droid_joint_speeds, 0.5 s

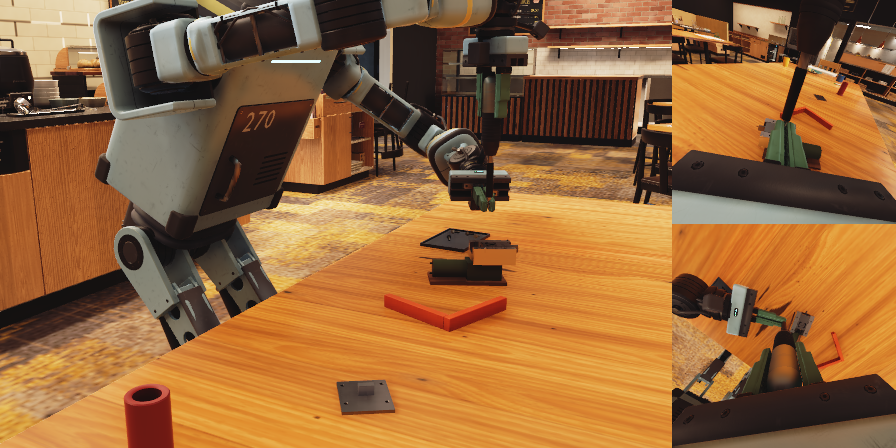R joints 127 0 -83 68 96 -100 12, 526 54 287, 1 0 -100, 84 -54 1, 32. L joints 67 47 -65 107 -67 11 -59, 523 62 120, 44 -88 -17, -89 -45 0, 3. Torso joints 404. Base. Camera 851 -1086 369, -47 85 -24, 87 49 -1

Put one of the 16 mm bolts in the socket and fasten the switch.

[-0.05, 0.00, 0.07, -0.02, -0.06, -0.04, -1.11, 1.00, 0.01, 0.01, -0.01, 0.01, 0.00, -0.01, 0.01, 1.00, -0.001, 0.000, 0.000, 0.000]
